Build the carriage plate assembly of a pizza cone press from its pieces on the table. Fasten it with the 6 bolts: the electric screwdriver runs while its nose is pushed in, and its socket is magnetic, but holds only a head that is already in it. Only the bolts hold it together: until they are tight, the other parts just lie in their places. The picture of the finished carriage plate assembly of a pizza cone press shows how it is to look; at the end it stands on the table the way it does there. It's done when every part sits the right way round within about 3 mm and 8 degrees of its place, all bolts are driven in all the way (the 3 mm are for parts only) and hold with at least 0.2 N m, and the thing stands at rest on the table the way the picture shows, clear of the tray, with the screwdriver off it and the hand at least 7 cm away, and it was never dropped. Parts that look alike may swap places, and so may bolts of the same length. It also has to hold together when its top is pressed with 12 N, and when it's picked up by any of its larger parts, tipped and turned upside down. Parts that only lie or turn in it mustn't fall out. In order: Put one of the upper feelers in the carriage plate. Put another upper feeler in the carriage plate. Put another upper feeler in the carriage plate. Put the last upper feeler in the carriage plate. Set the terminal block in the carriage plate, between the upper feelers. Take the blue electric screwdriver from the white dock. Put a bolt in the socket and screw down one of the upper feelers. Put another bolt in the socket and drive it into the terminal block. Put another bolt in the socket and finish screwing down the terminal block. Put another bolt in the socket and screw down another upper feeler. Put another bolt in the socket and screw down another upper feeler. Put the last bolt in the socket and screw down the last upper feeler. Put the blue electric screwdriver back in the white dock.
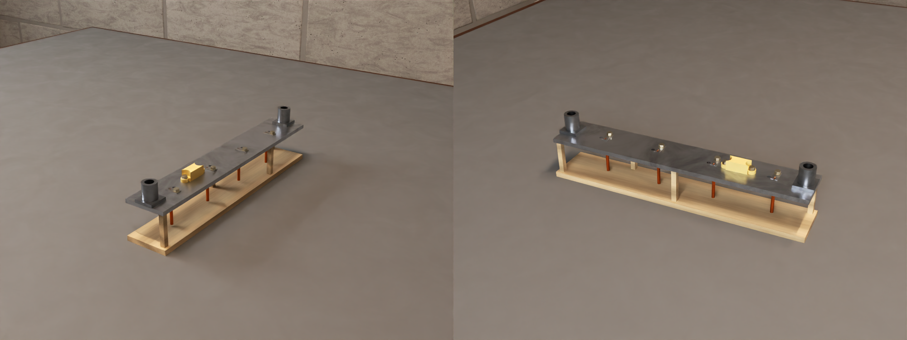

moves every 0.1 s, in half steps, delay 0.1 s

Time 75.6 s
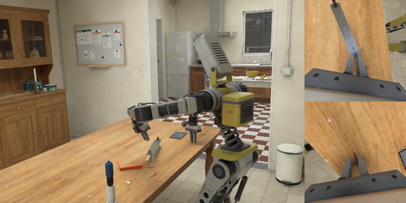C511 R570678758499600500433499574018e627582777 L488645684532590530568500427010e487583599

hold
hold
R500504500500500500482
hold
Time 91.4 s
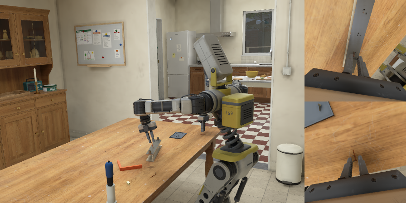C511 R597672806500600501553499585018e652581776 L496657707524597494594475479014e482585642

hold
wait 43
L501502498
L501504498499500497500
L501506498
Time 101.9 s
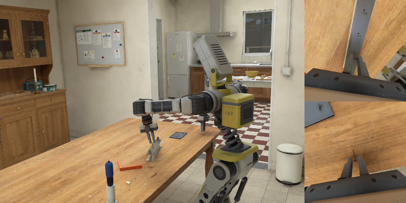C511 R597672806500600501553499585018e651581776 L496658707520598497596479479014e482584640

hold
L499504502500500500500
L497506501
L497504498
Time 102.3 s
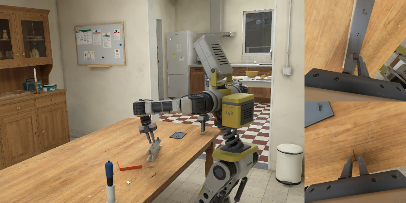C511 R597672806500600501553499585018e652581776 L496658708524597497595476479015e482585641

L497504498
L496504500
hold
L496504500
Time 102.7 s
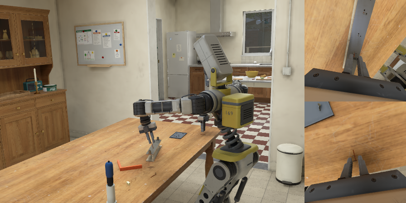C511 R597672806500600501553499585018e652581776 L496659708524597497595476479015e482585641

hold
L497504501
hold
L498504499
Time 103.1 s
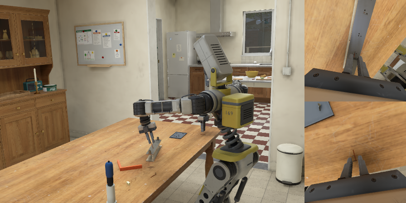C511 R597672806500600501553499585018e652581776 L495659708524597497595476479014e482585641

L502504497502500508500
L507504497505500518500
L509504497505500525500
L511504498505500525500
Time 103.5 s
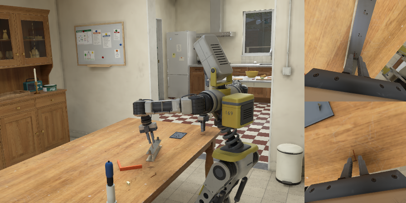C511 R597672806500600501553499585018e651581776 L496659708518598499596482478014e482584640

L511506498504500524500
L508506498504500519500
L506506499502500511500e500490504
hold
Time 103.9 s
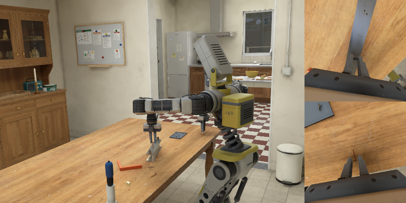C511 R597672806500600501553499585018e651581776 L498659707500600502598500478015e482582639

L501506498499500502500
hold
hold
hold
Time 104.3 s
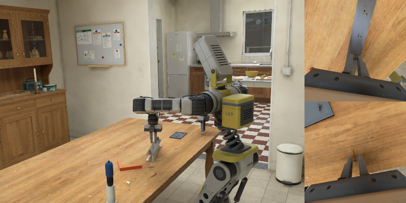C511 R597672806500600501553499585018e652581776 L498659707498600503597503478014e482581640

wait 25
L499504497503500499500
L499502497509500501500
L500500500511500498500
L497498501505500489500
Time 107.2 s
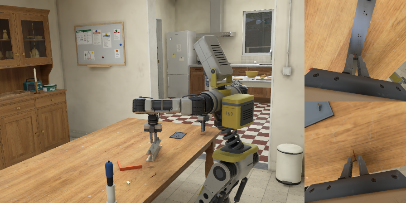C511 R597672806500600501553499585018e652581776 L498659707498600507597503478014e482581638

L496498502499500480500
L494498501496500476500
L493500500495500478500
L493500500495500478500
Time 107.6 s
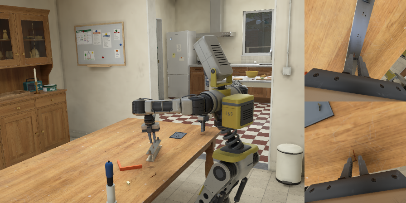C511 R597672806500600501553499585018e652581776 L497658707511599506597491478014e481583636

L496502502495500482500
L497504501
L500504500
L497504501
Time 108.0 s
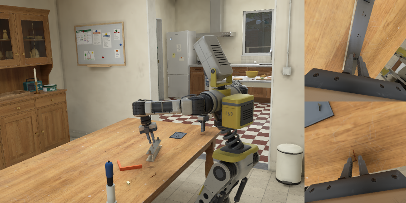C511 R597672806500600501553499585018e652581776 L496659708523597503595479479014e482585637

hold
L498504499500500500500
L497504498
L497504501
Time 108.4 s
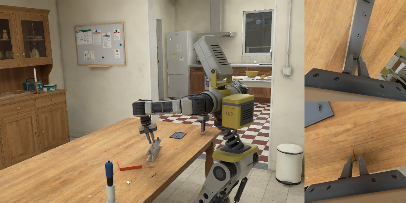C511 R597672806500600501553499585018e652581776 L496659708523597503595478478014e482585637

L496504502
L497504501
L497504498
L497502501
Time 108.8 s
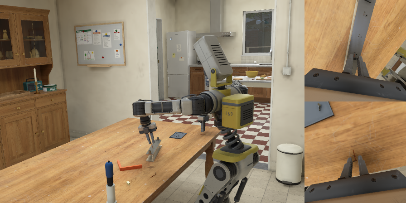C511 R597672806500600501553499585018e652581776 L495659708523597503595478478014e482585637

hold
L500502500
L501502498501500506500
L504502498503500514500
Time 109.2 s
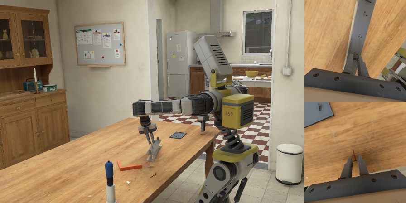C511 R597672806500600501553499585018e652581776 L495659708522597503595479478014e482585637

L508500498505500522500
L509500497505500525500
L511500498506500523500
L508500498504500519500
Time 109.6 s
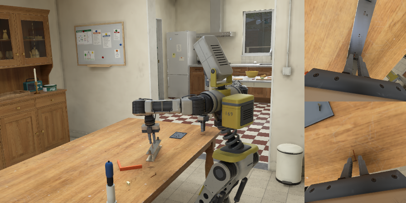C511 R597672806500600501553499585018e652581776 L497659707506600507597496478014e481583636

L506500499503500514500
hold
hold
hold
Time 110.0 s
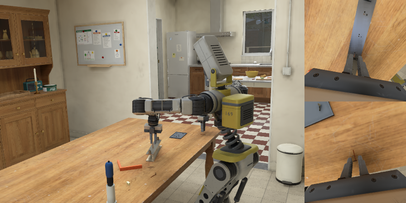C511 R597672806500600501553499585018e652581776 L497659707497599510597505478014e481582636

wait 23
L502502501
L500504500
L500506500
L500508500
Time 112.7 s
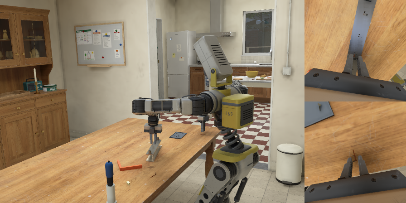C511 R597672806500600501553499585018e652581776 L497660707497600509597505478014e481582636

L500512500
L500512500
L502512501
L502510501
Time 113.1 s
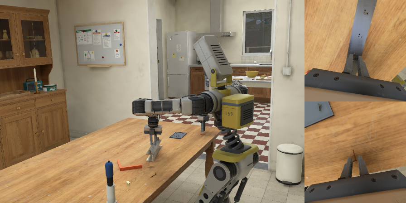C511 R597672806500600501553499585018e652581776 L498662707497600509597505478014e481583637

L500510500
L500512500
L500512500
L500512500
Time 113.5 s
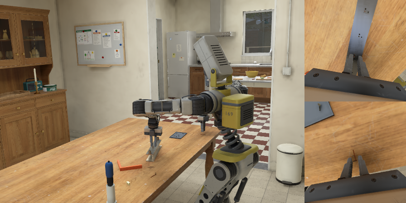C511 R597672806500600501553499585018e652581776 L498664707497600509597505478014e482584637

L499512502e500498507
Re497496501 L499510502
L501506503e502502504
Re494492501 L501506503
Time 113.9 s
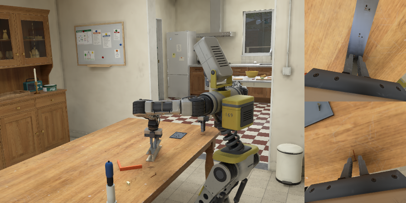C511 R597672806500600501553499585018e652582776 L498667707498600509597504478014e482584638

hold
hold
hold
hold
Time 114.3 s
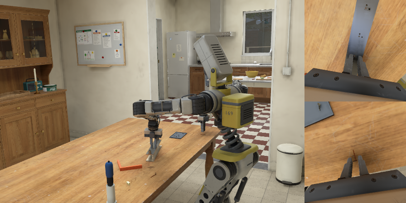C511 R597672806500600501553499585018e651581776 L498667707497600509597504478014e482585638

R499500502
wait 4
L501500503500500500514
L501500503500498500506
hold
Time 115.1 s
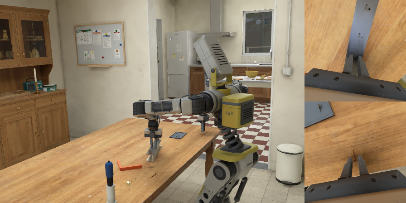C511 R597672806500600501553499585018e651581776 L498667707497600509597505478025e482585638

hold
hold
hold
L500494500
L499480497
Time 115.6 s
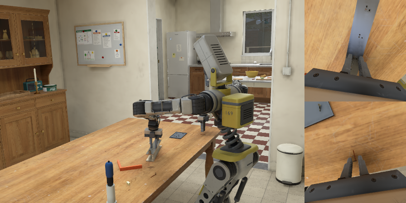C511 R597672806500600501553499585018e651581776 L498667707497600509598505479020e482585638

L498468499
L500470500
L502476501
hold
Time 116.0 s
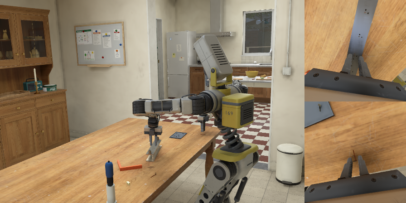C511 R597672806500600501553499585018e651581776 L498662707497600509598505479020e482583637

L500496500
hold
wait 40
R498508499
R499518497
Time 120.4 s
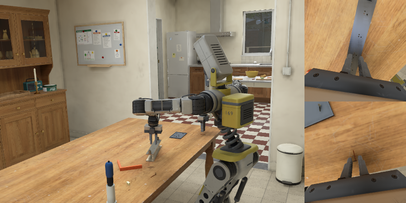C511 R597672806500600501553499585018e651581776 L498660707497600509598505479020e481582637

R499528497500498500500
R499534497
R498526499
R498514499
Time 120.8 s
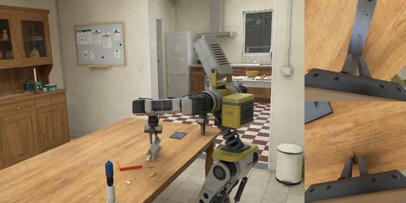C511 R597677806500600501552499585018e649583776 L498660707497600509598505479020e481582637

R500504500
hold
R500502500500500500482
hold
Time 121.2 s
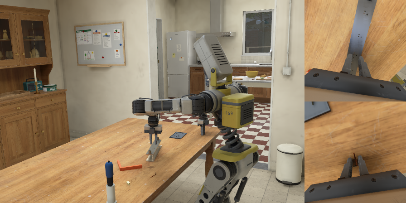C511 R596679806500600501552499585019e649584776 L498660707497600509598505479020e481582637

hold
hold
hold
hold
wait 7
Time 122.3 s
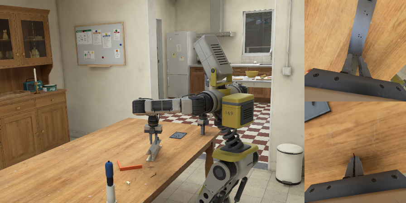C511 R596679806500600501552499585002e649584776 L498660707497600509598505479020e481582637

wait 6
R500500500 L500500500500500500503
R500496500 L502498501501496498500
R501488498500498500500 L504496500500490496500
R497474493499492502500e507482500 L507492500501482491500
R492466487499484502500 L510488499501472487500
R481464474498468506500 L513484501502462482500
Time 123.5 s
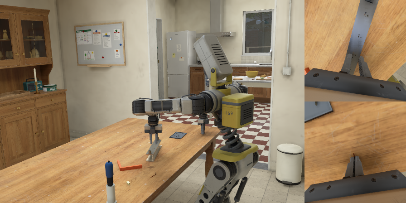C511 R596676805499600501550500587002e650582776 L499659707500600509599501486023e481582636

R471466457498450511500 L515482503500458481500
R460472443500432514500 L515480503499458480500
R454480435502418516500 L516480501497456479500e499494490
R449482431504412519500 L516480501497456479500
